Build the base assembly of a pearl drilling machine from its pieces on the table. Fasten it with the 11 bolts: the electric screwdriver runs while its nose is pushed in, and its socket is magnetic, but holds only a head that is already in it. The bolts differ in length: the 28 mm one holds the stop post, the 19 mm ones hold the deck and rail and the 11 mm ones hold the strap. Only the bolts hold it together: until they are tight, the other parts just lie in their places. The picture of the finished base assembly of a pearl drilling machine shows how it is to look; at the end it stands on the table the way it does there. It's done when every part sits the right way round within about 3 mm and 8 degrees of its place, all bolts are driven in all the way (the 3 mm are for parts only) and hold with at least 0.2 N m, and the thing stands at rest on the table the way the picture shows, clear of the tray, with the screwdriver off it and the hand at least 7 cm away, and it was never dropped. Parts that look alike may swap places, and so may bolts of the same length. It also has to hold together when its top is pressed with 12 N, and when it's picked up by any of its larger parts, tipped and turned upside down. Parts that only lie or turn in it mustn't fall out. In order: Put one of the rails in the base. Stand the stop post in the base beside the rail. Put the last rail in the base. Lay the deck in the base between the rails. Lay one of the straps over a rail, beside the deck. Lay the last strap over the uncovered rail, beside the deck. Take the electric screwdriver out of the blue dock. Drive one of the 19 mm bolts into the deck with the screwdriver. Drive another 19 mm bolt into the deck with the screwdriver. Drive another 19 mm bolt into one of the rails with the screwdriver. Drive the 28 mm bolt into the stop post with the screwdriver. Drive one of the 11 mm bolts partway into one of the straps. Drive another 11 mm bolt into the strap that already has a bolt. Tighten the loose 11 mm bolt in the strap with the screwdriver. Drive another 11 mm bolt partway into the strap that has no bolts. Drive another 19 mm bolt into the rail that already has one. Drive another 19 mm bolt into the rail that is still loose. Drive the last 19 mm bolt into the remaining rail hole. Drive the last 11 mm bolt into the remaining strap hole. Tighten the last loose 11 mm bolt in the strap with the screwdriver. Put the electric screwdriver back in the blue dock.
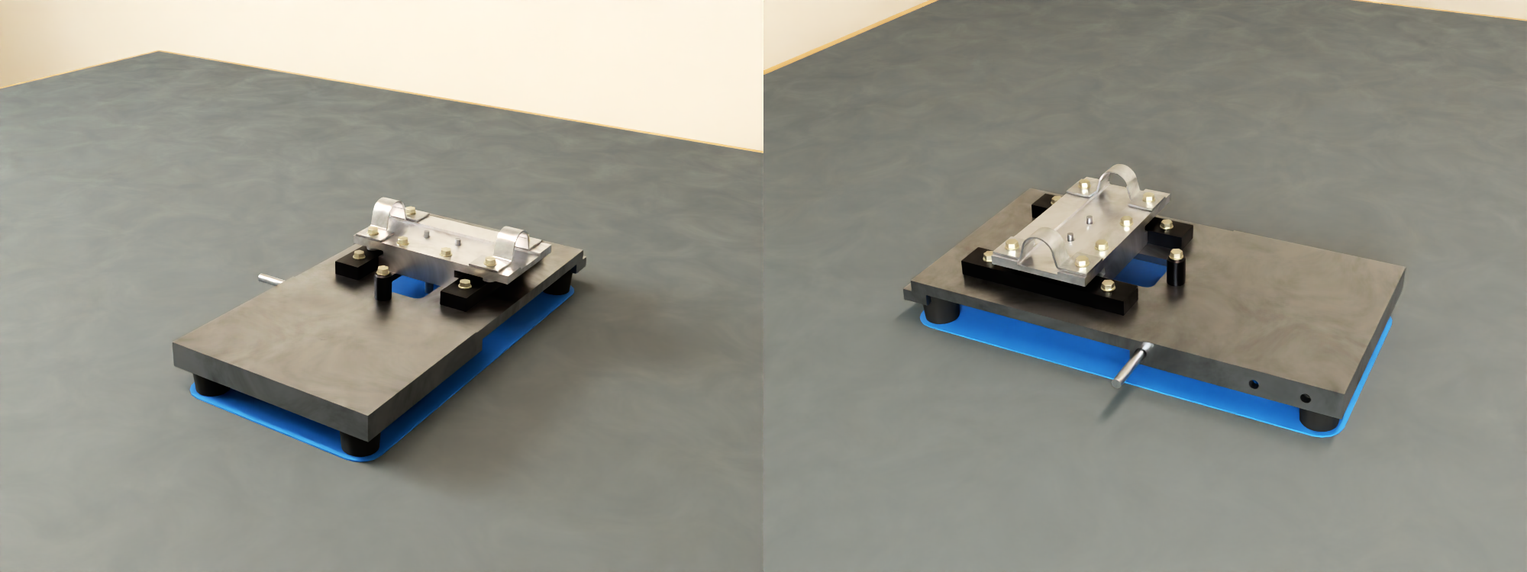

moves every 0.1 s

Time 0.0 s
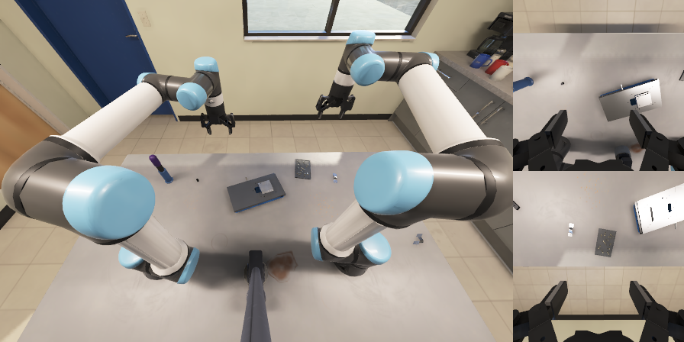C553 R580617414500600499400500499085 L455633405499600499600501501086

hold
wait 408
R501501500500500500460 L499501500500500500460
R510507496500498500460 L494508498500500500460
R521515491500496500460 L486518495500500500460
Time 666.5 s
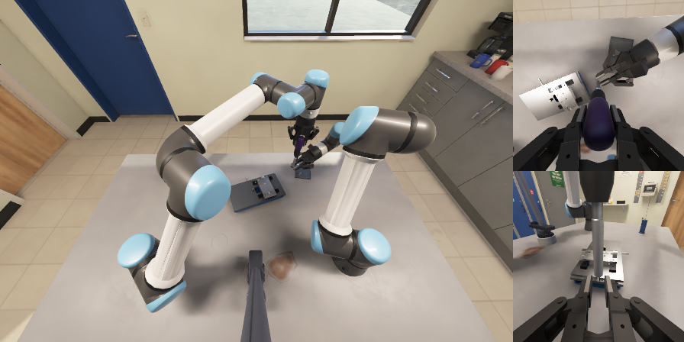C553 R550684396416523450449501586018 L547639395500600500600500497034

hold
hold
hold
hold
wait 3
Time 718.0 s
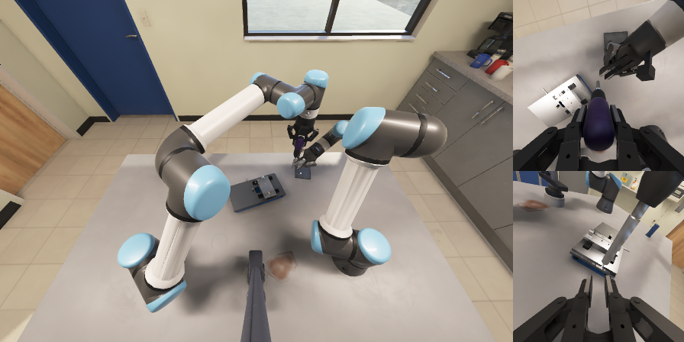C553 R555685399424545453436460566018 L546639394500600499598500479034

R511502506531483500500 L473503476500495500500
R511502507531481499492 L467504471500494500500
R509505506529480499500 L465504469500494500500
R506508506528478498500 L463504467500494500500
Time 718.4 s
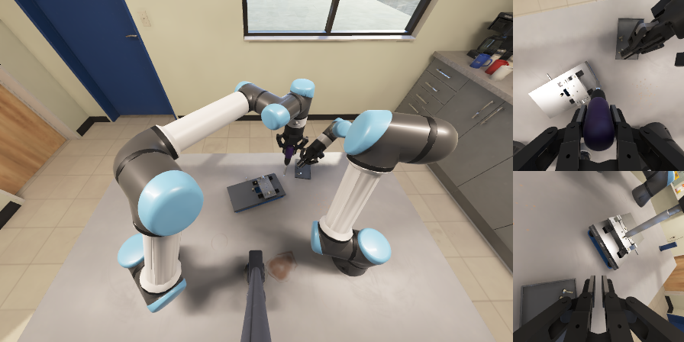C553 R559687402436565459424439521010 L533642382501600500599499487034

R504510506526477498500 L464504467500494500500
R503511506525476497500 L465503468500494500500
R502513505525474496500 L465503469500494500500
R502512505523473496500 L467504471500494501500
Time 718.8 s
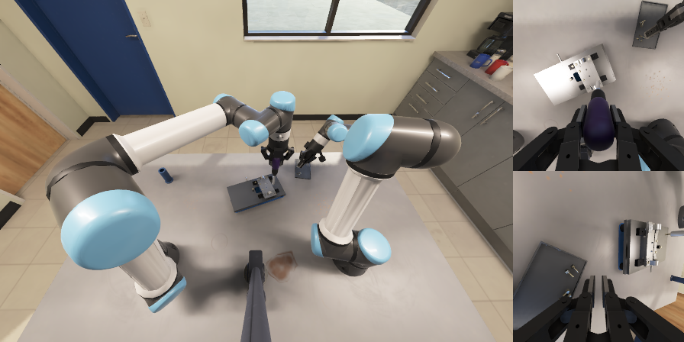C553 R561692404452581467424443468010 L517644368502600501600498496034

R502512505522472495500 L474507477500495501500
R502513505520472494500 L484508485
R502513504518471493500 L492506492
R502513504517471493500
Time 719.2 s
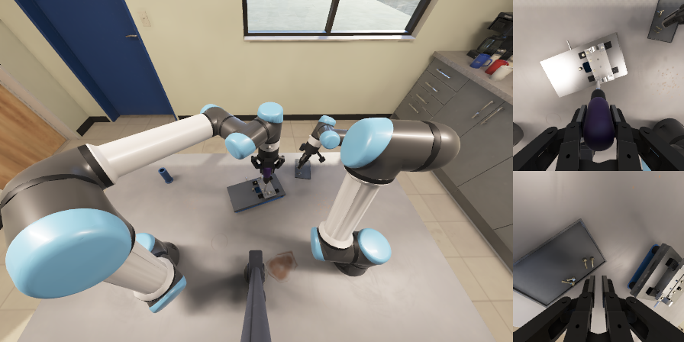C553 R562698407471593477446464424010 L509647360501600501600499501034

R501516504513478494500
R501519502507486496500 L500499501500499500500
R500514500503493498500
hold
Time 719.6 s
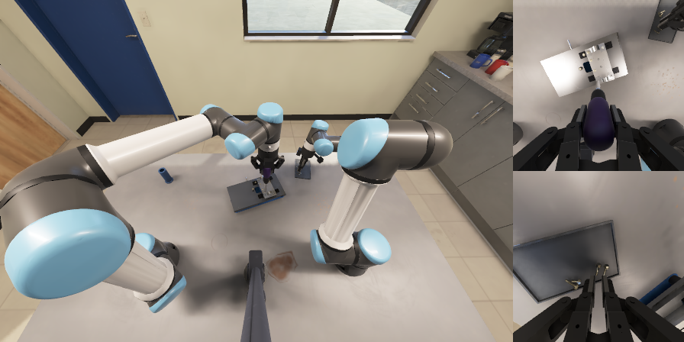C553 R562704408482597483464477409010 L509647360501600501600499502034

hold
hold
hold
hold
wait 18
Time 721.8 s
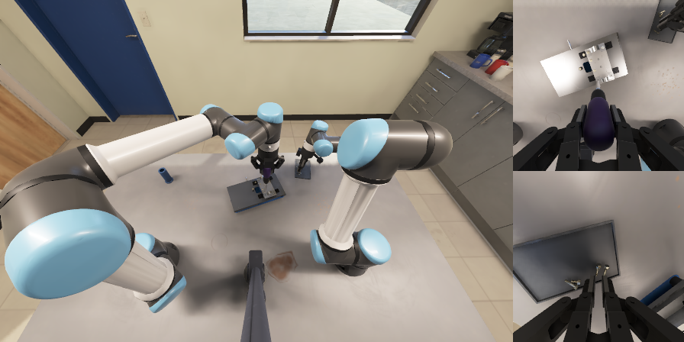C553 R562705408482597483464478409010 L509647360501600501600499502034

hold
hold
hold
hold
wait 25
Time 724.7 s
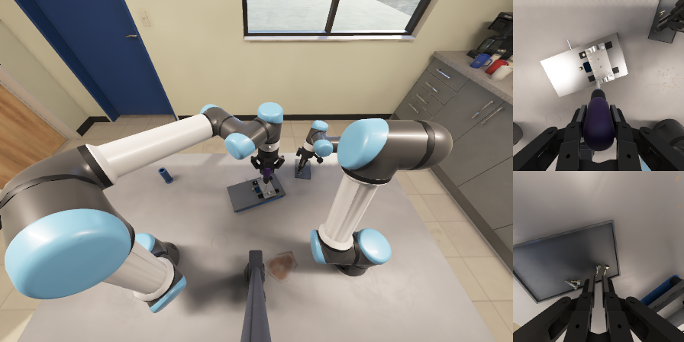C553 R562705408482597483464478409010 L509647360501600501600499502034

hold
hold
hold
hold
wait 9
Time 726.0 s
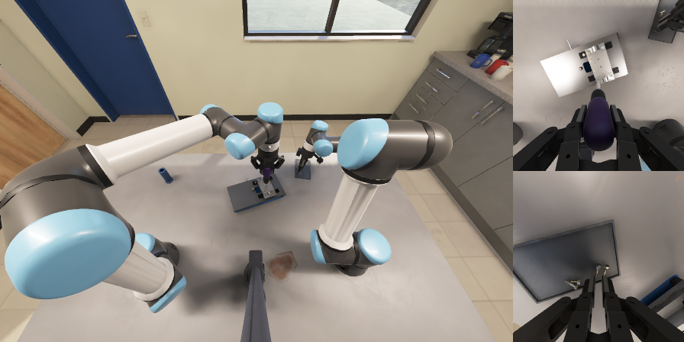C553 R562705408482597483464478409010 L509647360501600501600499502034

R500500500500501500500 L500500500
R501500500500505500500 L500504499
R501500500500509500500 L501508499
R501500500500509500500 L501508500
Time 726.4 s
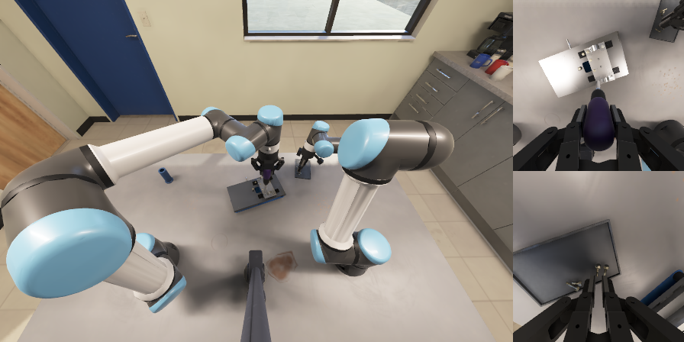C553 R563705408480597485456478413010 L509650360501600501600499502034

R501500499500507500500 L500505500
L500503500
R500500500 L500502500
hold
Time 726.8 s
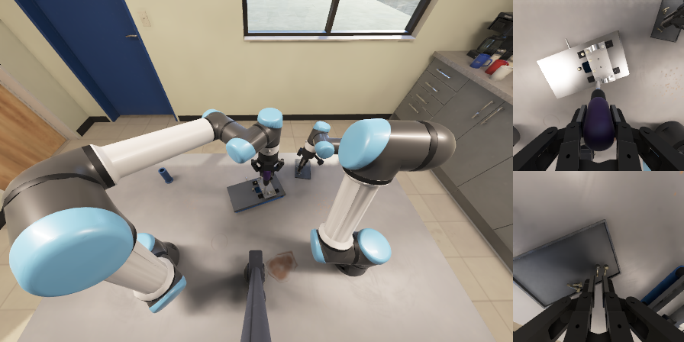C553 R563704408480597486452478415010 L509652360501600501600499502034

L500501499
hold
L500501500
L499501501
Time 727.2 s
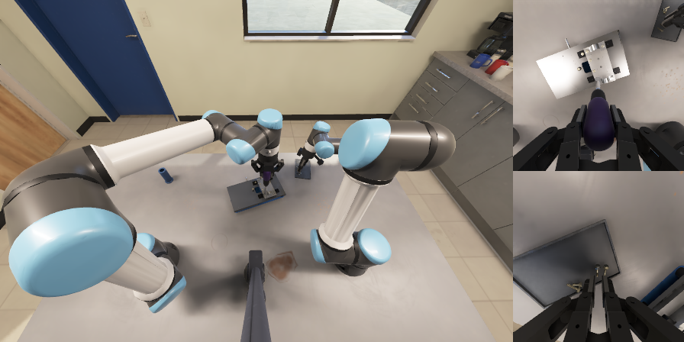C553 R563705408480597486452478415010 L509652360501600501600499502034

L499501500
L500500500
L500501500
L500502500
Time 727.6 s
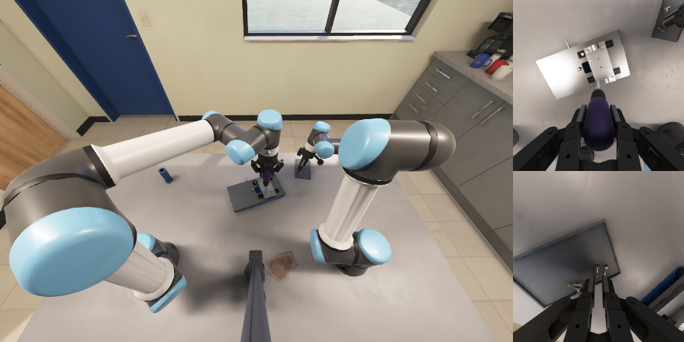C553 R563705408480597486452478415010 L509653360501600501600499502034

hold
L500500500
hold
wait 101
R500501500500500498500
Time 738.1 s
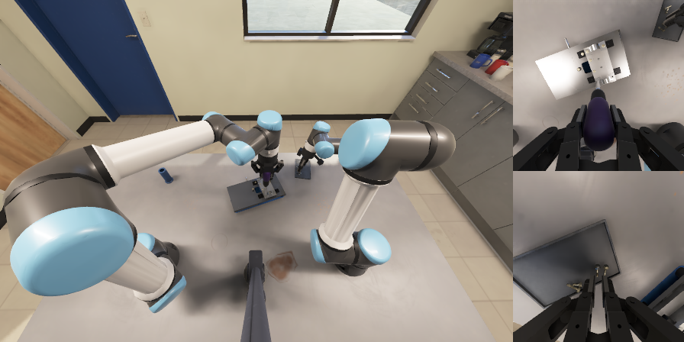C553 R563705408480597486452478415010 L509654360501600501600499502034

R498502501498500495500 L500500500
R497503501496500494500
R499504501497500496500 L501500500
R499504500 L501500501
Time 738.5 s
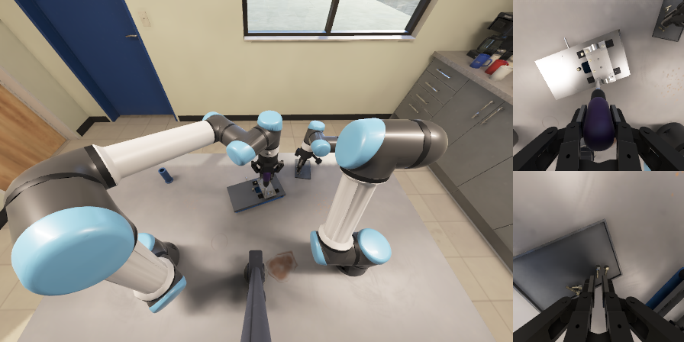C553 R562706408487597482451478416010 L509654360501600501600499502034

R500503500 L500500501
R500503500 L499500501
R500503500 L499499500
R500503500 L499499499
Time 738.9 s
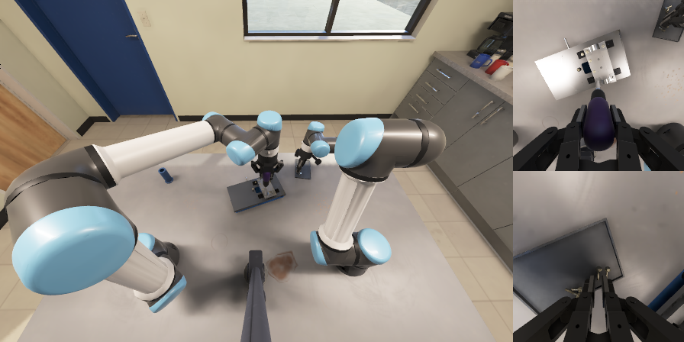C553 R562707408487597482451478416010 L509654360501600501600499502034

R500502500 L500500498
R501502500
L501500500
R500501500501500499500 L501500501
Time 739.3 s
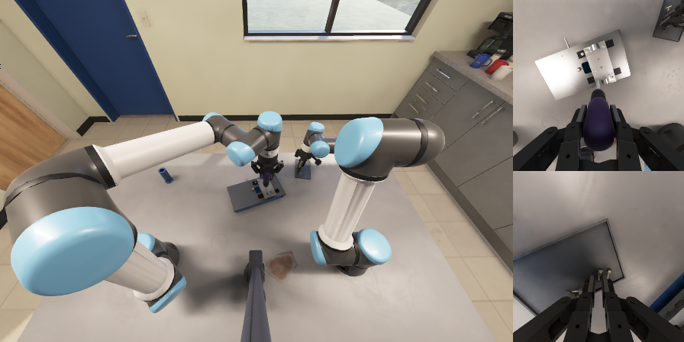C553 R562708408487598482451478416010 L509654360501600501600499502034

R500501500504500497500 L500501501
R500501500507500496500 L499502500
R500501500508501496500 L499504500
R500501501509501495500 L500505500
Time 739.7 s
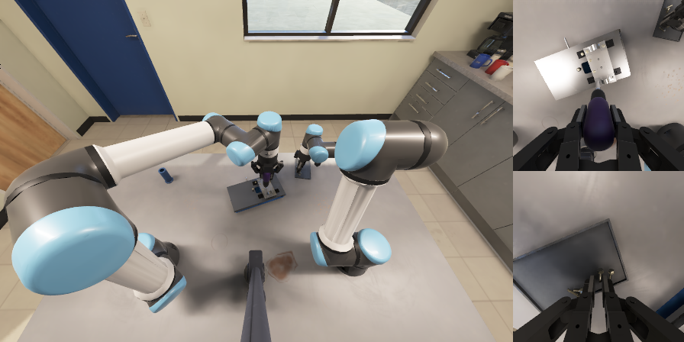C553 R562708408492599492449490415010 L509655360501600501600499502034

R500501501508500495500
R500501500506500496500
R500501500504500498500
hold
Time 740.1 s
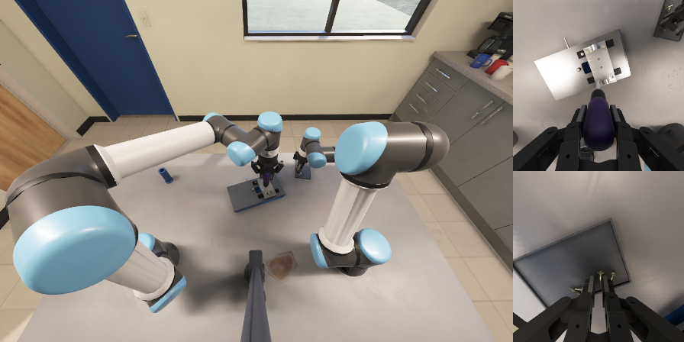C553 R562709408497600500449499414010 L509655360501600501600499502034

R500501500
hold
hold
hold
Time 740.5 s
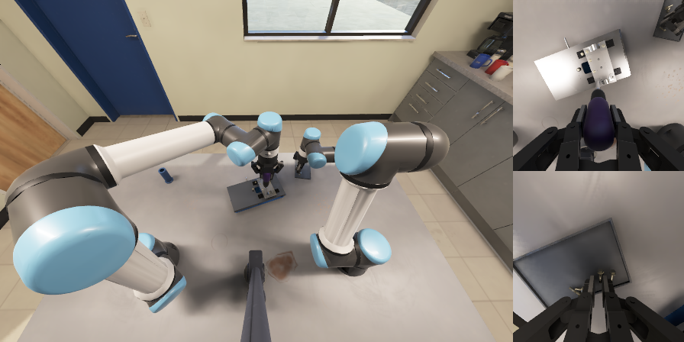C553 R562709408497600500449499414010 L509655360501600501600499502034

hold
hold
hold
hold
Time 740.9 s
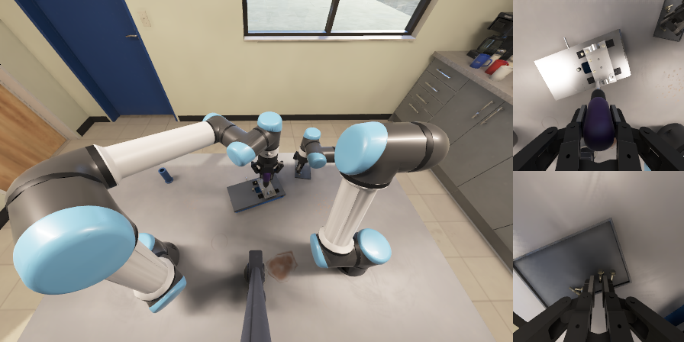C553 R562709408497600500449499414010 L509655360501600501600499502034

hold
hold
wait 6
L500499500
R500500500 L499495500
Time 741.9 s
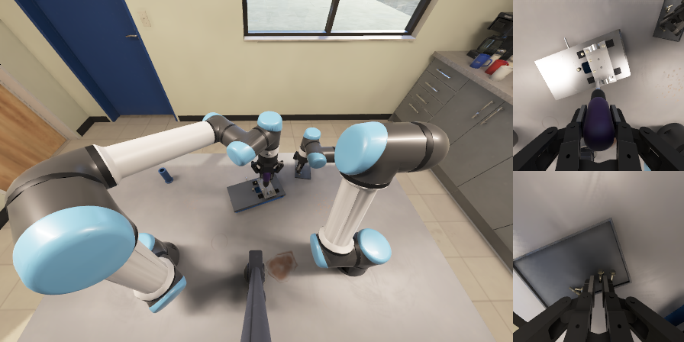C553 R562709408497600500449499414010 L509655360501600501600499502034

L499492499
L500487500
L500485500
L500485500
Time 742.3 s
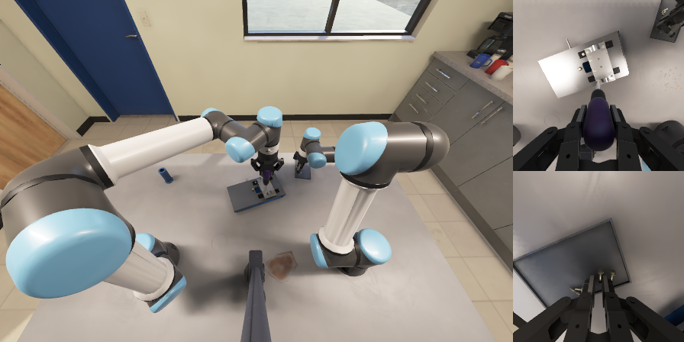C553 R562709408497600500449499414010 L509649360501600501600499502034

L500490500
hold
hold
R500500500500500500490
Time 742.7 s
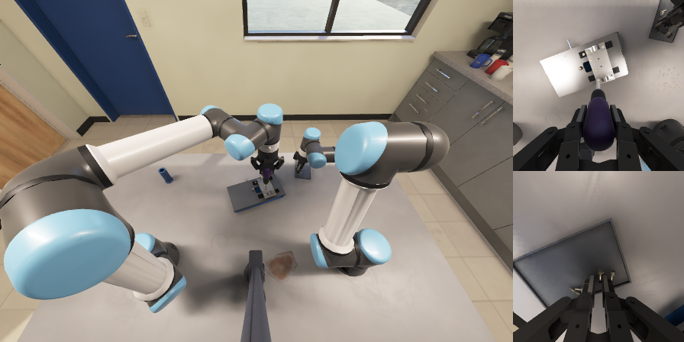C553 R562709408497600500449499414009 L509648360501600501600499502034

hold
hold
hold
hold
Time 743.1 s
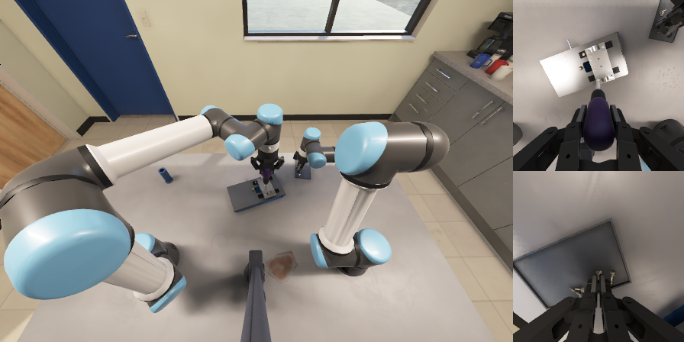C553 R562709408497600500449499414003 L509648360501600501600499502034

hold
hold
hold
hold
hold
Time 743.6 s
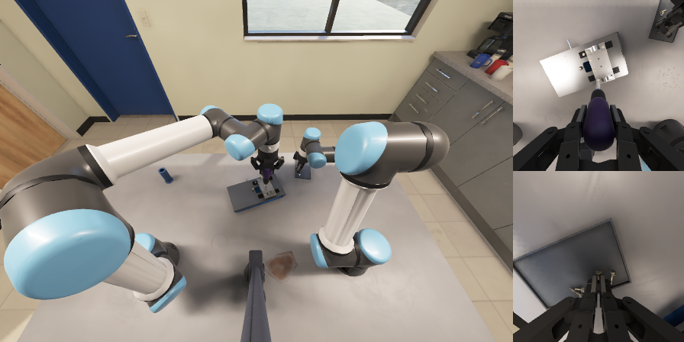C553 R562709408497600500449499414003 L509648360501600501600499502034

hold
hold
hold
hold
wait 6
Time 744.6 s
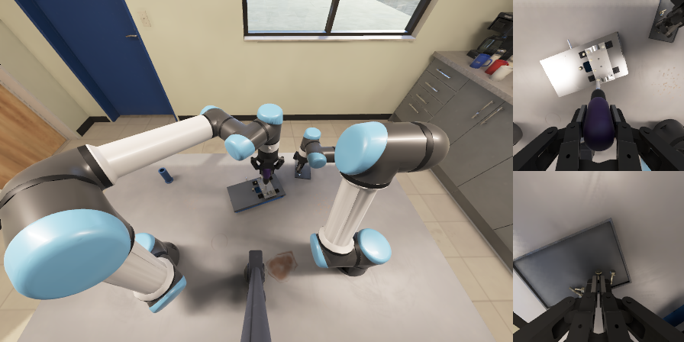C553 R562709408497600500449499414003 L509648360501600501600499502034

hold
hold
hold
hold
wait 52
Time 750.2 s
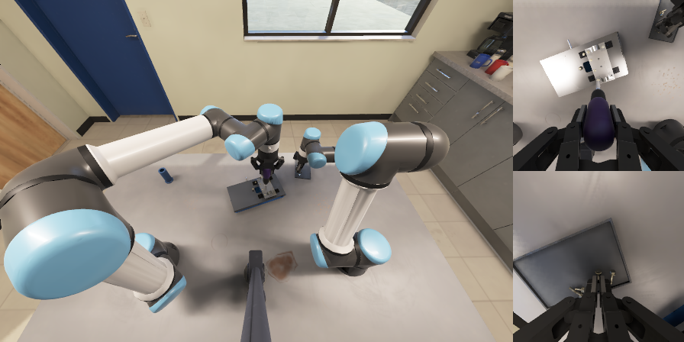C553 R562709408497600500449499414003 L509648360501600501600499502034

R499498500498506503500 L507497507
R499496500494515508500 L517494515
R499494500489522512500 L526492523
R499492499486526514500 L532490528
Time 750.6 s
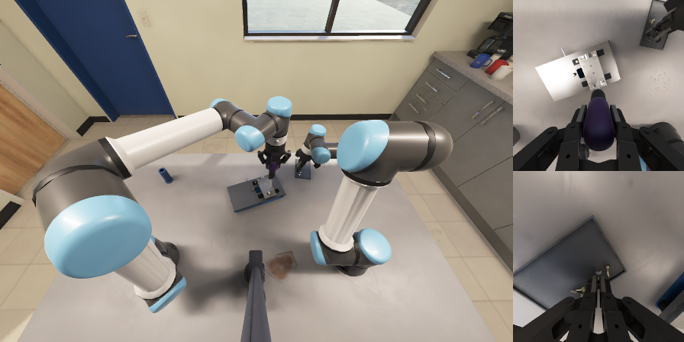C553 R562707408484598492430482430003 L517645368501600501600499502034

R499492499484527514500 L534489531
R499492499482528513500 L535489532500500500500
R499491499479527512500 L536489533
R499491498478526512500 L535490532
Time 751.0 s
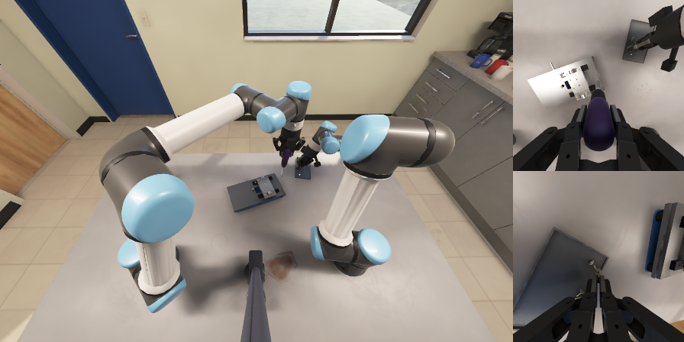C553 R561703408460589477415455472003 L533640382500600501600500502034

R500492497477525511500 L534490531
R501492497475524509500 L532491530
R501491497473523508500 L527494524500500500500
R501492496471521508500 L519499517
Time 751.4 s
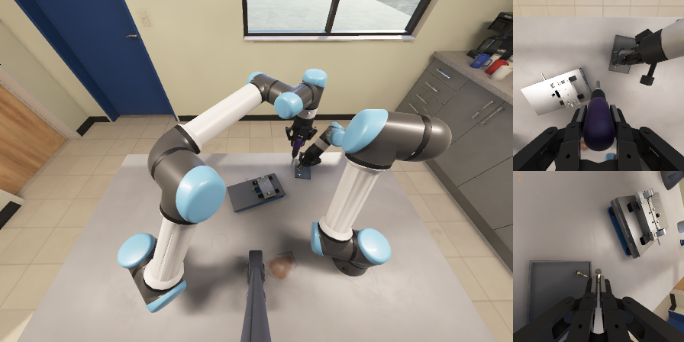C553 R561699406439571465421444523003 L546637394500600500600500502034

R501492496470519507500 L510501510
R501491496470518506500 L503500504
R501491497468516505500
R501491497467514505500
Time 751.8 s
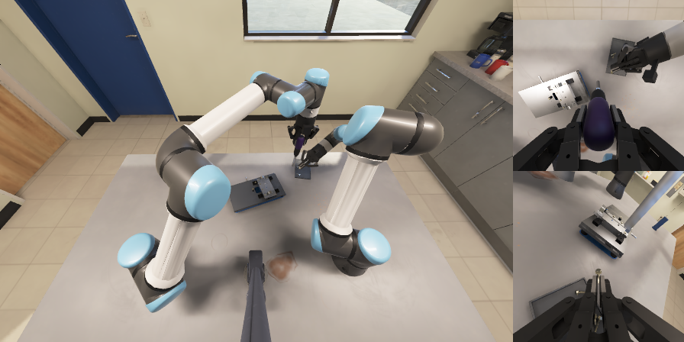C553 R562695405424548456436459565003 L547638395500600501600500502034

R500491496466512504500 L500499500
R498491495466510504500
R488492489469507503500
R475492482475505503500
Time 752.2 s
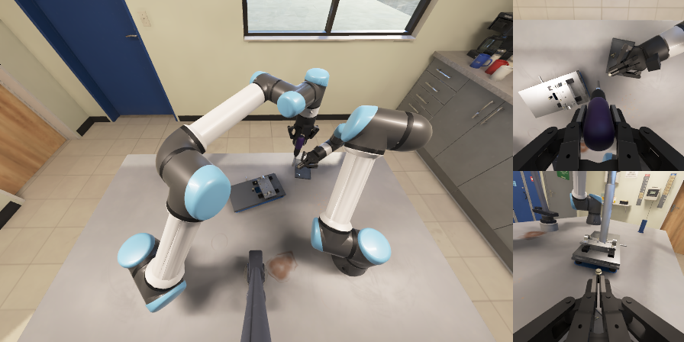C553 R558691401416522450448493585003 L547638395500600501600500502034

R472494481485503502500
R477497486494501501500
R486499491
R495500496
